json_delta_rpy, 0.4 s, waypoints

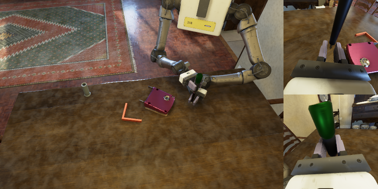R 563 99 287, 63 77 0, 77 -63 0, 29. L 551 101 130, 95 -25 -21, -25 -97 0, 22. Base. Camera 1345 86 1095, -59 -24 -77, -37 93 -1

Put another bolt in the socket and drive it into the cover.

{"right": {"position": {"x": 29.5, "y": -106.2, "z": -9.4}, "rotation": {"roll": 0.1, "pitch": -0.1, "yaw": 0.0}, "grip": 0.19}, "left": {"position": {"x": -62.0, "y": -66.2, "z": 31.8}, "rotation": {"roll": 0.2, "pitch": -7.6, "yaw": -25.0}, "grip": 0.15}}
